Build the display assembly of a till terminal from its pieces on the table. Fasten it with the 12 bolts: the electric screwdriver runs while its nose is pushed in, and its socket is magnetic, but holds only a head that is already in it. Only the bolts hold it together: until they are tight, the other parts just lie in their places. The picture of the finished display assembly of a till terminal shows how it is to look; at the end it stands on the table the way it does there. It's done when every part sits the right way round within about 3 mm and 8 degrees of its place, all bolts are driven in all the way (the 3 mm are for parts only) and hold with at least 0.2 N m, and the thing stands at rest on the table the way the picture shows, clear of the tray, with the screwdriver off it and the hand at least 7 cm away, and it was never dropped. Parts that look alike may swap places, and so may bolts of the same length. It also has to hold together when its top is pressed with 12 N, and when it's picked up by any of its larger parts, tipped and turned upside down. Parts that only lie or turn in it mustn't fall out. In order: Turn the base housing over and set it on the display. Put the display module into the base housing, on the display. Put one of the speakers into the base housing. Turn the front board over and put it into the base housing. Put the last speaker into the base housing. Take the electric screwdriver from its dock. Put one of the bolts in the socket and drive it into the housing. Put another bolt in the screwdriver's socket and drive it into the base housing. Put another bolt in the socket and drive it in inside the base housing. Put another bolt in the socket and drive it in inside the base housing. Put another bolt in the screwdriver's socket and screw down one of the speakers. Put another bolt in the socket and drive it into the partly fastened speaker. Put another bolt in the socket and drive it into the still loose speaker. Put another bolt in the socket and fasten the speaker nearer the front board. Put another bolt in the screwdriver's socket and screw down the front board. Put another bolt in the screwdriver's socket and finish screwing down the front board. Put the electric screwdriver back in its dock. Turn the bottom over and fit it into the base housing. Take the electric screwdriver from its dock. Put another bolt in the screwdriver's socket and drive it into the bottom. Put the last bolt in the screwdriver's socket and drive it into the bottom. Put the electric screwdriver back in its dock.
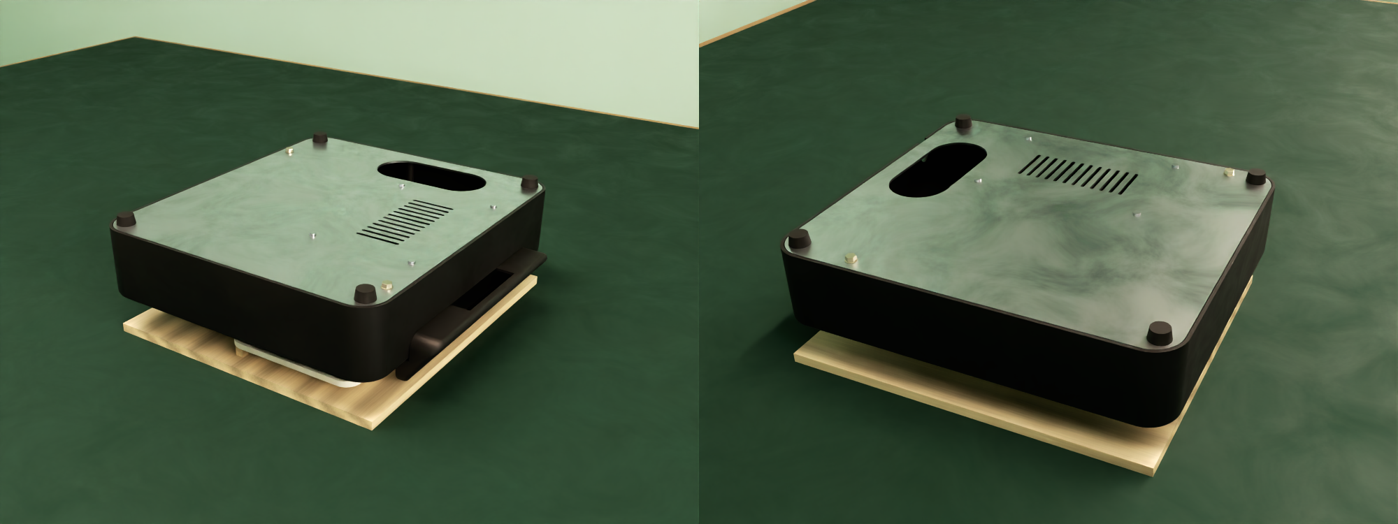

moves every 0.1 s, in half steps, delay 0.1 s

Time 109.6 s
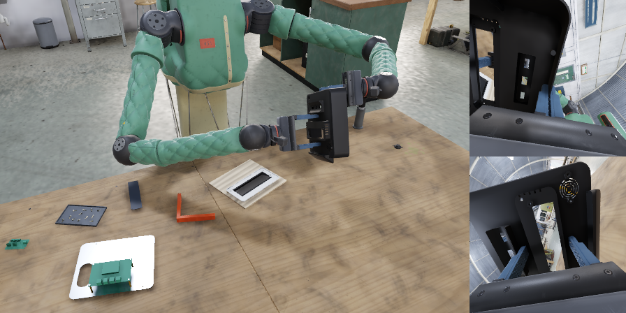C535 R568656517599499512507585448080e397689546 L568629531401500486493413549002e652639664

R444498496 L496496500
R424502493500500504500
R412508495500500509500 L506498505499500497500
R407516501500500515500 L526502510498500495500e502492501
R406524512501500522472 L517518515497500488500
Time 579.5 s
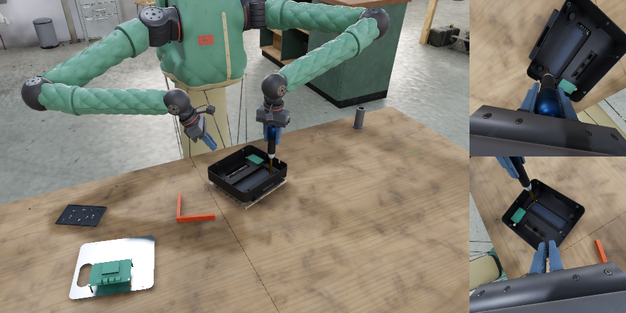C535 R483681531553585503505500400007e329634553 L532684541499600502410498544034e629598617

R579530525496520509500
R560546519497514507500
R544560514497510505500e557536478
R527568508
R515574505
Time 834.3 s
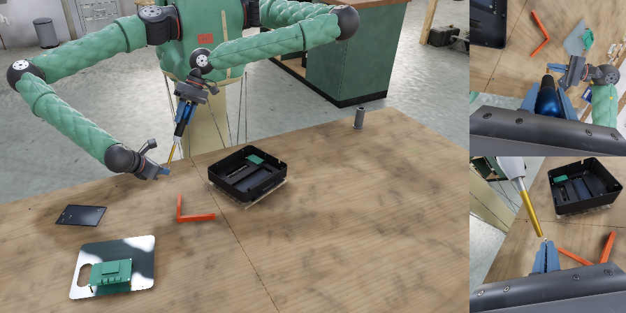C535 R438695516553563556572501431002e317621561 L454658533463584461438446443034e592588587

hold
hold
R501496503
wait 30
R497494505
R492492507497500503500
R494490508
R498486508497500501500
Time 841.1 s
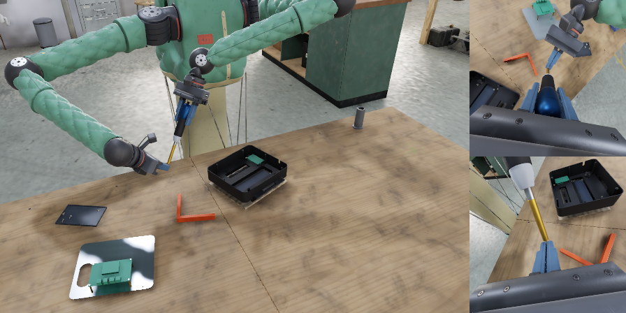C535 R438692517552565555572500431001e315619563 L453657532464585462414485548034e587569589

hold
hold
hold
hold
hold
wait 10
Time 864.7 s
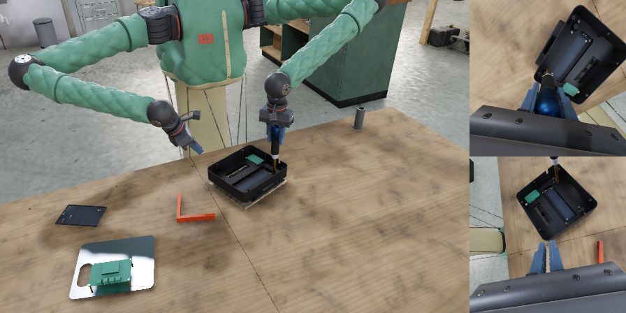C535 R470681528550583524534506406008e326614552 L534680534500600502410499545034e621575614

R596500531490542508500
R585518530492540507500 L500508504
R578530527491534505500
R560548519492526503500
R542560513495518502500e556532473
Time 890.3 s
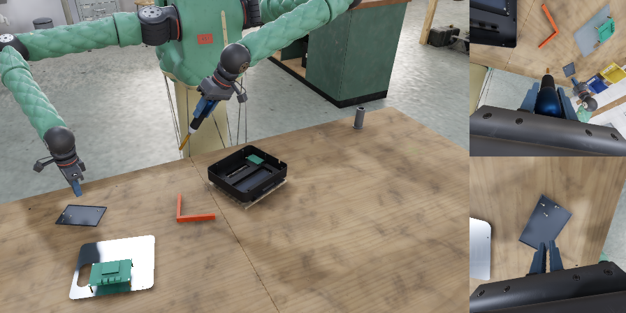C535 R364705497497600500432498573008e292608595 L472642515445584502439462431034e595565595

R495496496500440500500
R495496497500438500500
R495496497500438500500
R494496499500438500500
R496496498500440500500
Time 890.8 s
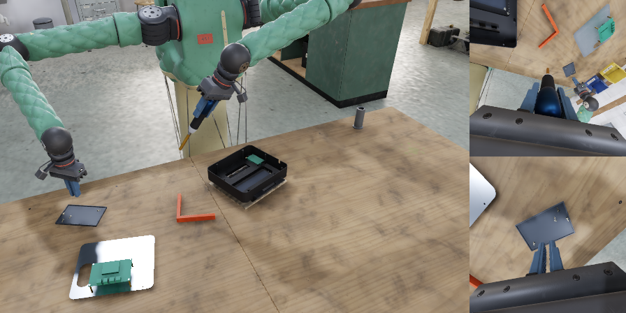C535 R362704496498600498402498517008e292608595 L472642515445584502439462431034e595565595

R496496498498440499500
R496496498498438499500
R495496497500438500500
R495496497500440500500
R495496497500440500500
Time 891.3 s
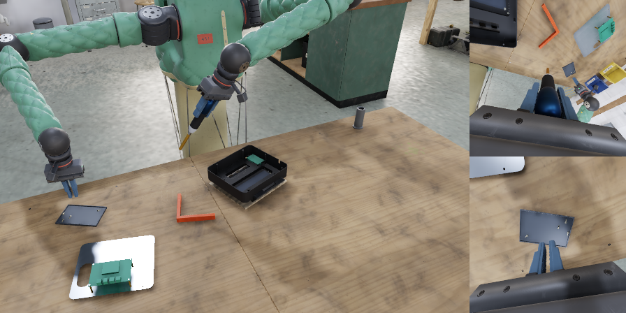C535 R361704495499600497406498465008e292608595 L472641515445584502439462431034e595565595

R495496497499438502500
R496496498499440502500
R496494498500440500500
R495494497500440500500
R495496497500438500500
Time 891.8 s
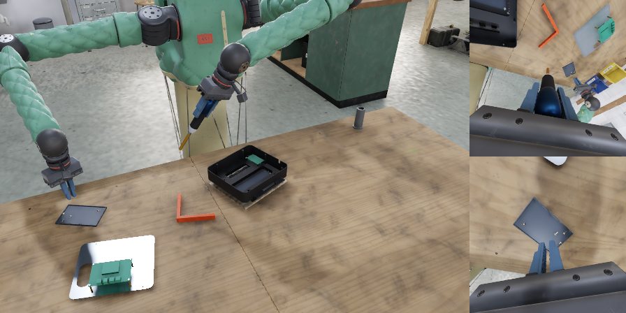C535 R358704494501600497446498416008e293608595 L472641515445584502439462431034e595565595

R496496498500440500500
R496496498500438500500
R495496497500440500500
R495496497498438499500
R496496498498440499500
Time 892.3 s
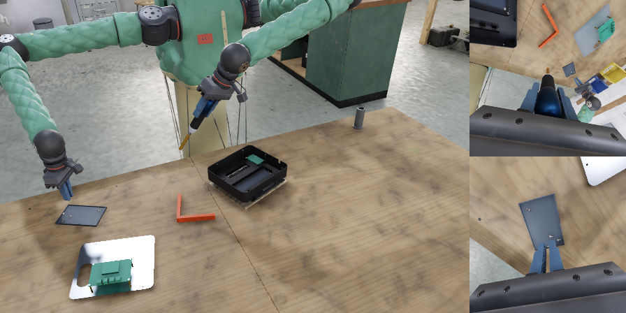C535 R357704492503600498502498400008e293608595 L472641515445584502439462431034e595565595

R495496497500440500500
R495496497500440500500
R495496497500440500500
R496496498499438502500
R496496498499438502500
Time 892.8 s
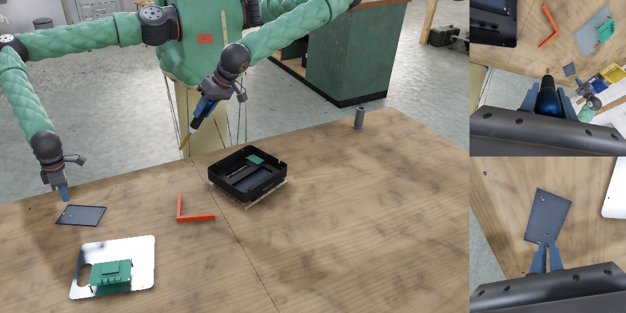C535 R355704491504600500552498415008e293608594 L472641515445584502439462431034e595565595

R496496498500440500500
R495496497500440500500
R495496497500440500500
R496498498500440500500
R496510498500440500500
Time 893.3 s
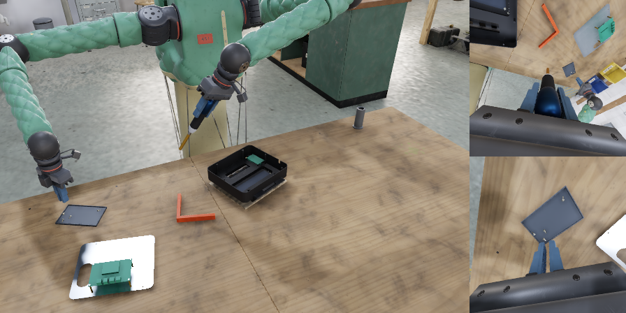C535 R353704489503600502593498463008e293609594 L472641515445584502439462431034e595565595

R496526498500442500500
R496544498500454500500
R498562499499470502500e520518467
R500560500499484502500
R501544503
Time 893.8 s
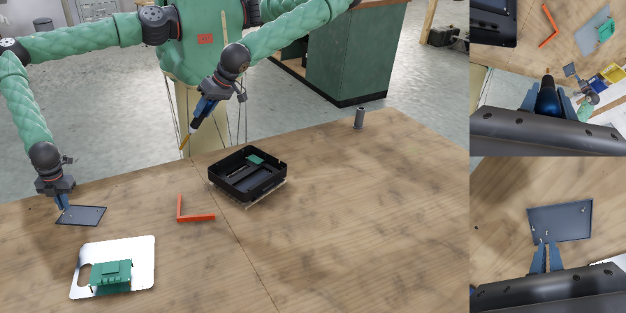C535 R352715488502600503600498503008e295611591 L472641515445584502439462431034e595564595

R501526503
R501510503498500499500
R501502503
hold
R501496503
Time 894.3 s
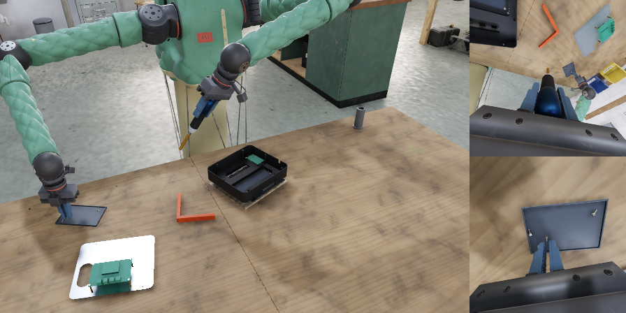C535 R352723488502600503600498506008e296612589 L472641515445584502439462431034e595564595

hold
hold
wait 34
R501502503
R501508503500502500500
R501510503
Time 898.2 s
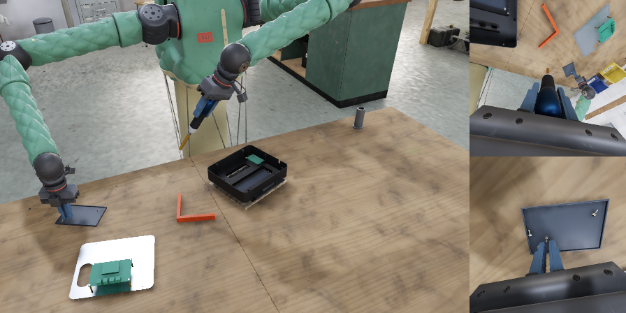C535 R352724488502600503600498506008e296613589 L472641515445584502439462431034e595564595

R501508503
R501504503
hold
hold
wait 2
R501496503500500500492
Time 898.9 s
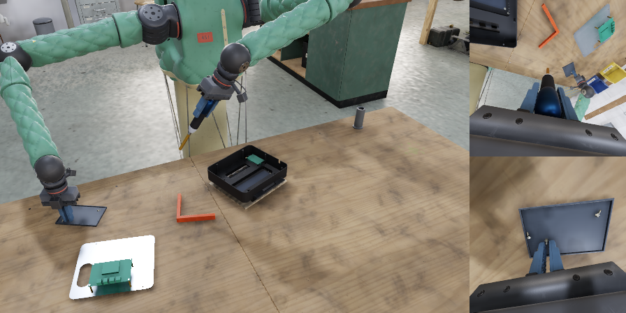C535 R352726488502600503600498505008e296613588 L472641515445584502439462431034e595564595

hold
hold
hold
hold
hold
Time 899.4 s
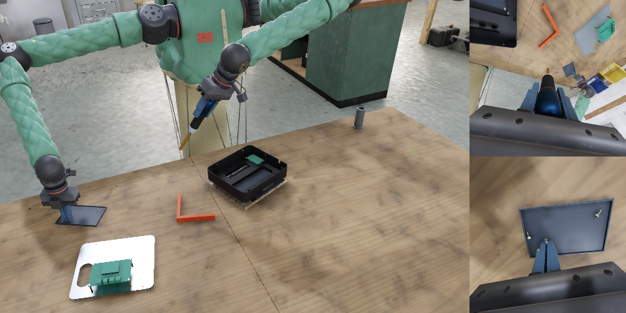C535 R352726488502600503600498505001e296613588 L472641515445584502439462431034e595564595

hold
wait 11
R501492503
R503472503
R511450505499506497500
R532436512500518491500
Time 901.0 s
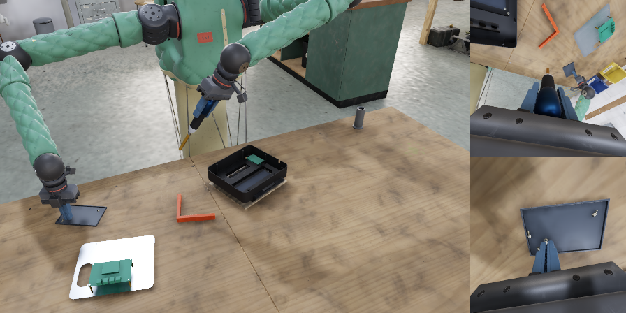C535 R353721488503600503600497503002e295612590 L472642515445584502439462431034e595564595

R556436522501530483500
R579456530504542478500
R594472535506552472500
R598482536510556469500
R600482535514556469500
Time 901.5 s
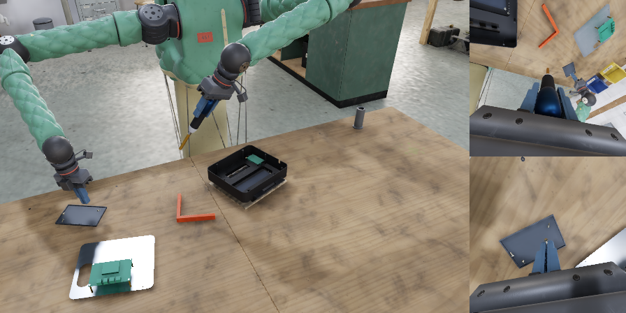C535 R372711495522598501592480468002e294609592 L472641515445584502439462431034e595564595

R600480535516554470500
R598480536516552470500
R599482539521552470500
R597482538523550469500
R600482537528550469500
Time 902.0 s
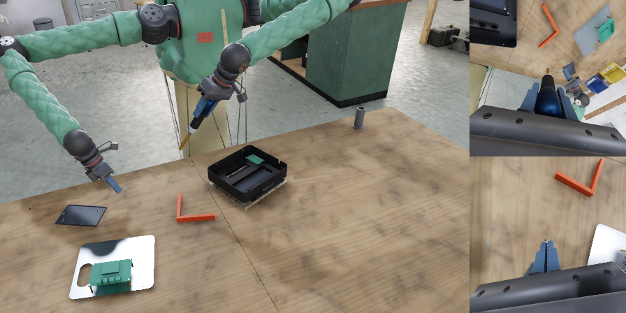C535 R399707505548588499556468423002e294610592 L472641515445584502439462431034e595564595

R599482535529546470500 L499500502
R598480536532544469500 L488516503
R596478536532542469500 L473532505
R591474531530538472500 L464544507
R582470527528530478500e518520471 L464548507
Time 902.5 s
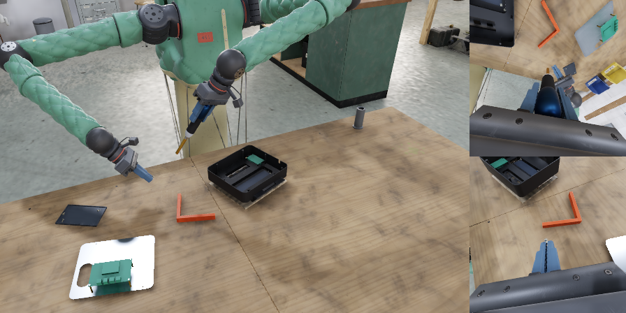C535 R426702514570571497510485402002e296613589 L468647515445584502439462431034e593566593

R562468518517518486500 L470542508
R538468509508508493500 L480528506
R519476507 L487516505
R510484502 L493508506
R504492502 L498500504
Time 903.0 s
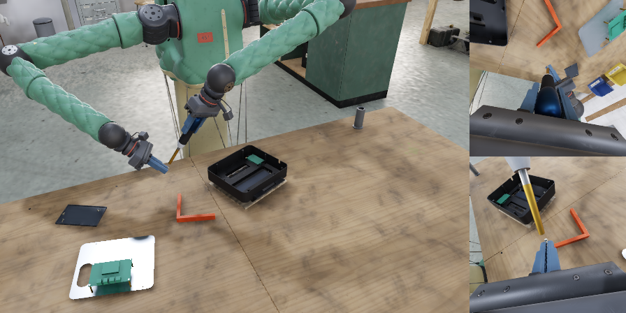C535 R438695517576565496497497400002e298615585 L461657516445584502439462431034e587570588

hold
R501496503
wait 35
R500496504499500502500
R499492506500500504500
R498488508501500507500
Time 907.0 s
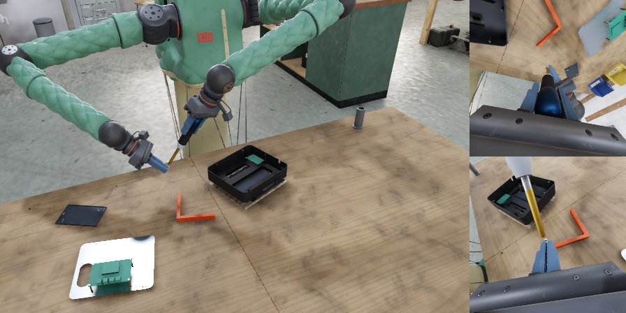C535 R438695517576565496497497400002e298615585 L461657516445584502439462431034e587570588

R501486507
R505486504
R505488503
R504490502
R503492503
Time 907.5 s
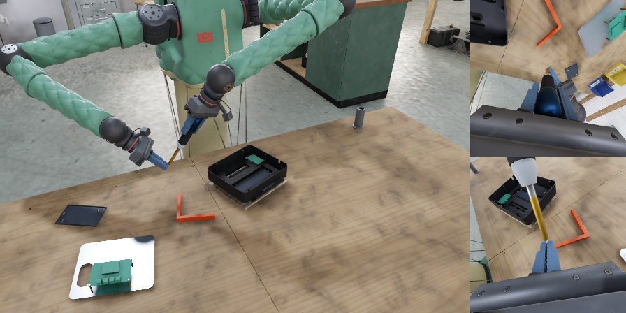C535 R438692518574567497498497400002e298615585 L461657516445584502439462431034e587570588

R501494503
hold
R502494501
R504496502
hold
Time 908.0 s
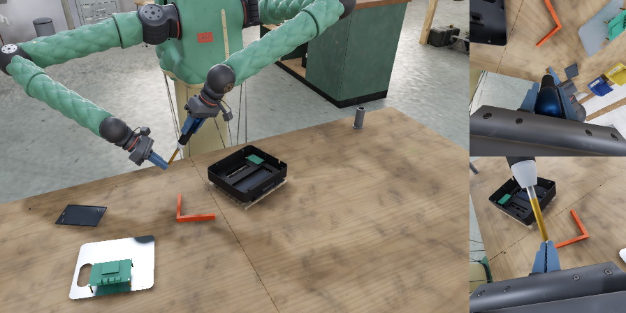C535 R439692518574567497498498400002e298615585 L461657516445584502439462431034e587570588

R503496503
R502494505 L500496504497504501500
R503492503 L500496504488518501500
L501498503479532502500
L501498503471544502500
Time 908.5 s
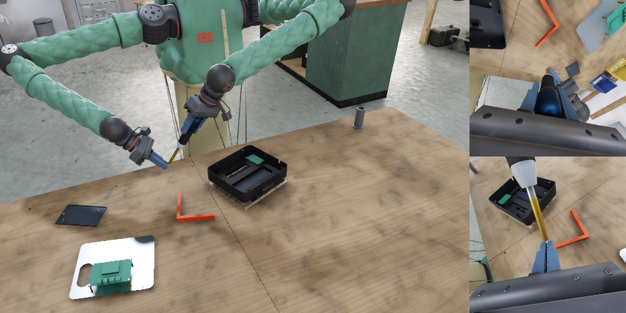C535 R439691518574568496497498400002e298615585 L461657516445584502431456443034e588573588

L500498504468550503500
L498498504466554502500
L498498504464556501500
L500498504466554502500
L500500504468552503500
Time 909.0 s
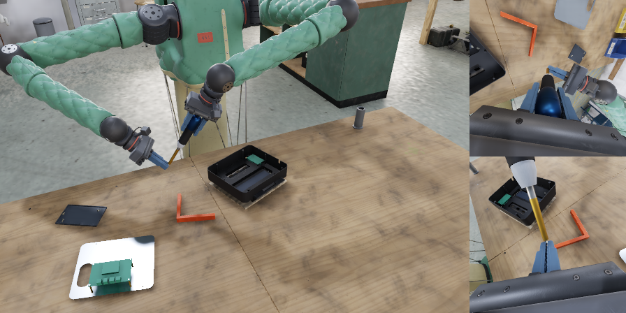C535 R439691518574568497498498400002e298615585 L461657516446584503416446499034e592583587

L501498503468550503500
L500498504471546502500
L498498504478536501500
L498496504484526501500
L501496503493512501500e490514493
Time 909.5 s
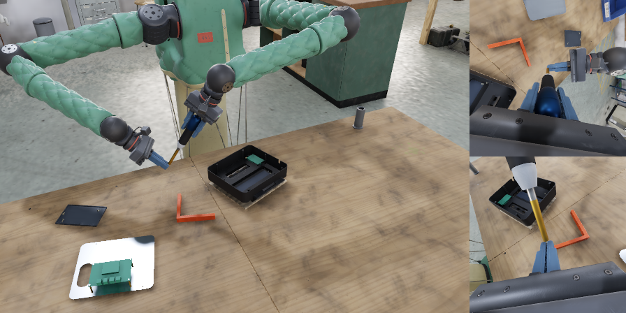C535 R439691518574567497498497400001e298615585 L460657515447585504423450541034e593589587

hold
L500496504
hold
hold
hold
hold
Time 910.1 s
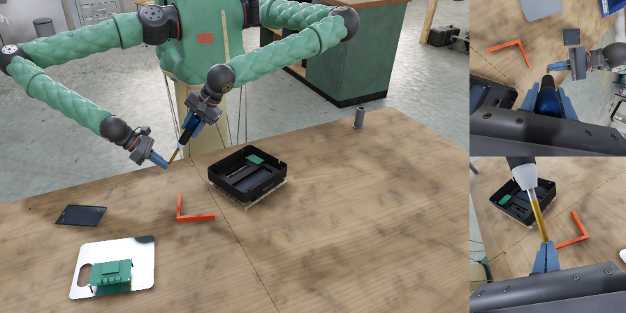C535 R439691518574567497498497400001e298615585 L460657515447585504425451544034e593589587

hold
hold
hold
hold
hold
hold
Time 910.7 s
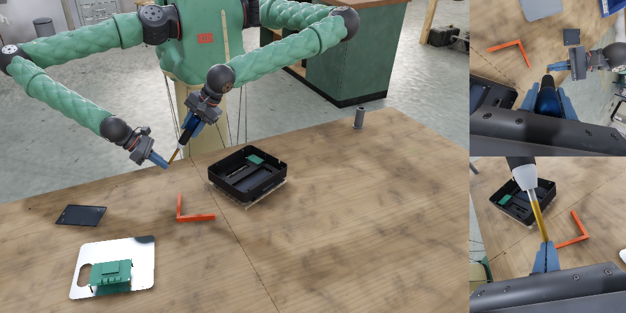C535 R439691518574567497498498400001e298615585 L460657515447585504425451544034e593589587

hold
hold
hold
hold
hold
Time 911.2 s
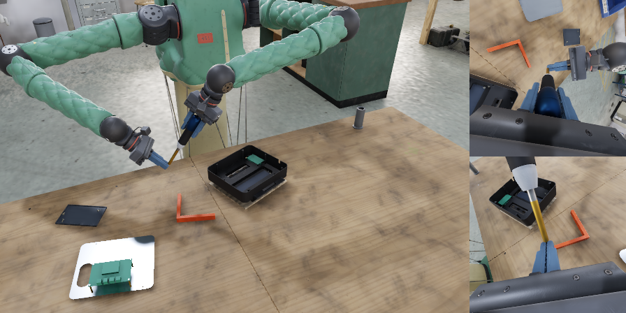C535 R439691518574567497498498400001e298615585 L460657515447585504425451544034e593589587

hold
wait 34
R501496503500500500514
R501496503500500500507
hold
hold
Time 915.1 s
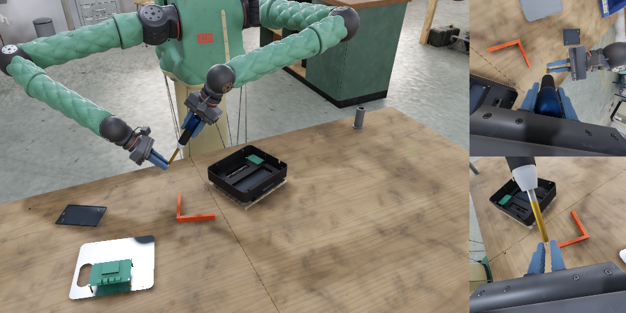C535 R439691518574567497498498400016e298615585 L460657516447585504425451544034e593589587

hold
hold
L505490503
L517476506
L535468514499500497500
L557474533499500488500
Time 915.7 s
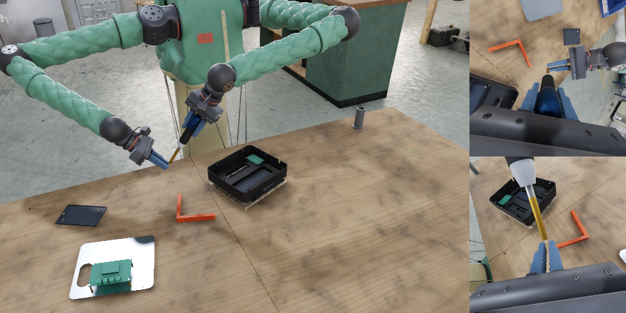C535 R439691518574567497498498400007e298615585 L462655516447585504425451544034e594589588

L575484548499500482500
L580492557500500480500
R501498503 L584496561501500478500e537458535
L586498562499500478500
L584498561499500478500
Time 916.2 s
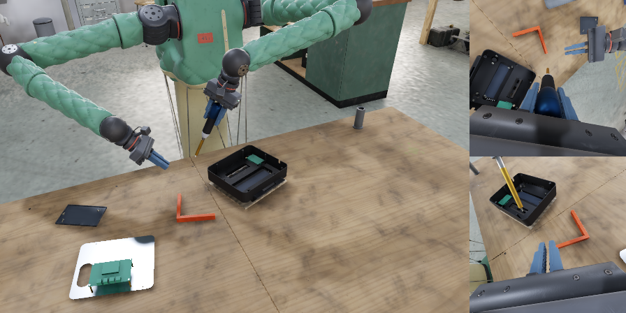C535 R439691518574567497498498400007e298615585 L481652528461592503418463544034e606576598

L584500561499500478500
L584498561501502478500e528464539
L582498560501502478500
L586498562500500476500
L588500563500500476500
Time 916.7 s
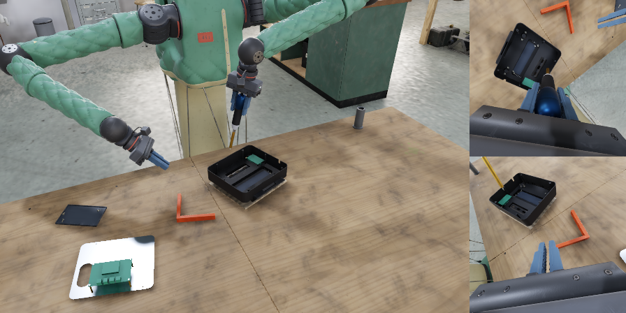C535 R439691518574567497498498400007e298615585 L504653544481598503412481545034e616564612

L583508558498500479500e526478539
L566530548499500484500
L548550535501500487500
L525562518
L510562507e493532477
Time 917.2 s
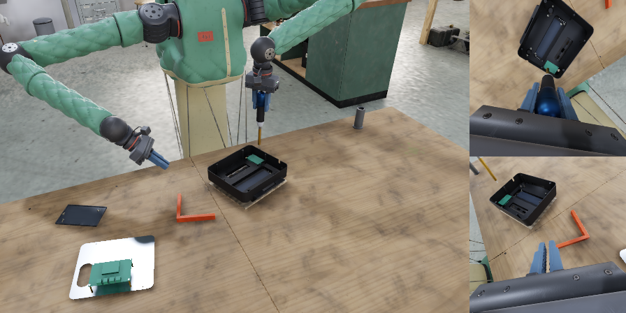C535 R439691518574567497498498400007e299614585 L524662558499600502410498544034e624562621

L503550503499500497500
L500528504
L502516505
L503508503
hold
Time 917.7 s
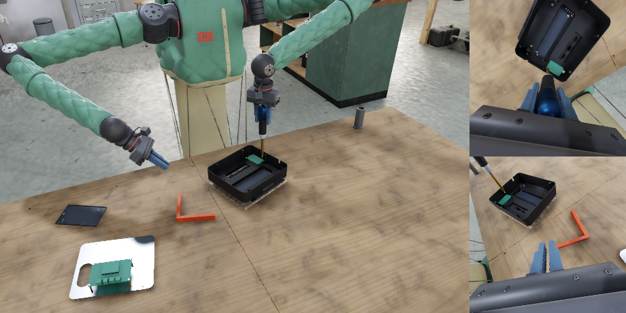C535 R439691518574567497498498400007e299614585 L524673558500600502410499544034e623565618

hold
hold
hold
hold
hold
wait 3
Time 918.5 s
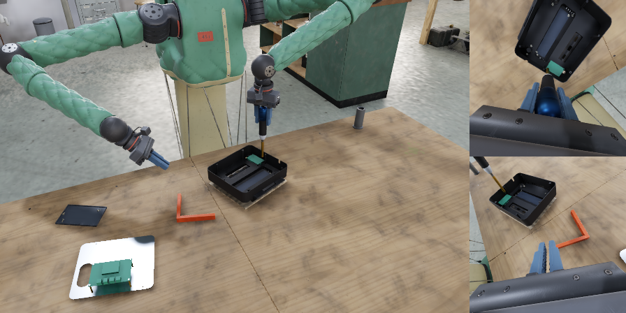C535 R439691518574567497498498400007e299614585 L524674558500600502410499544034e623566618

hold
hold
hold
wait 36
L503498503
L506500505
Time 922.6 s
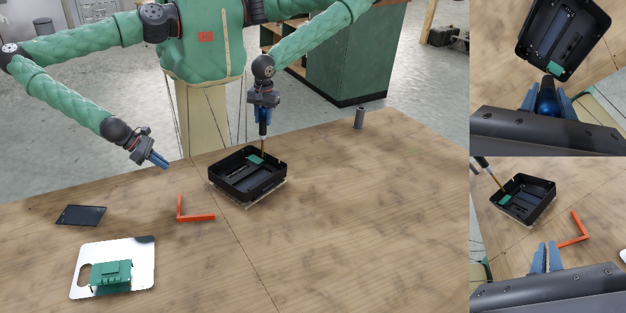C535 R439691518574567497498498400007e299614585 L525674558500600502410499544034e623566618

L508504506
L506506505
L503506503
L501506503
L501502503
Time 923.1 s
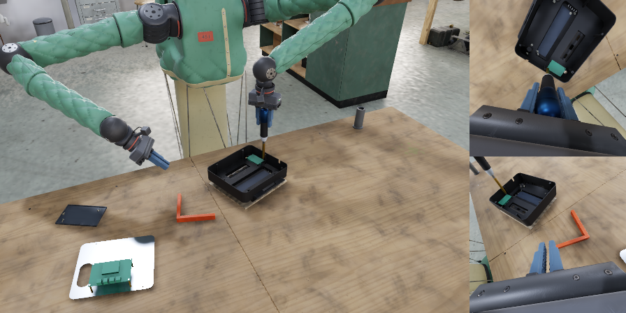C535 R439691518574567497498498400007e299614585 L526676558500600502410499544034e624568618

L501498503
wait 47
L501496503
L501498503
L501500503
L501500503
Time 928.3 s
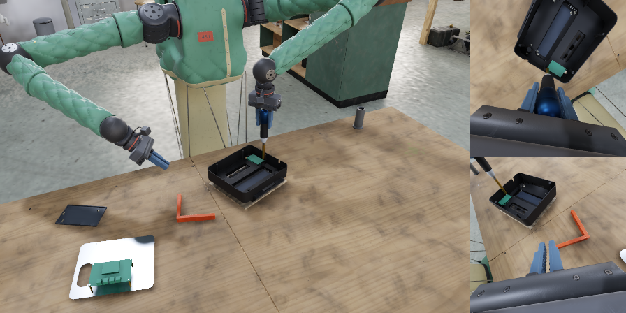C535 R439691518574567497498498400007e299614585 L526677558500600502410499544034e624568618

L501500503
hold
L501498503
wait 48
R507498503 L501500503
R526500510498502504500 L501504503
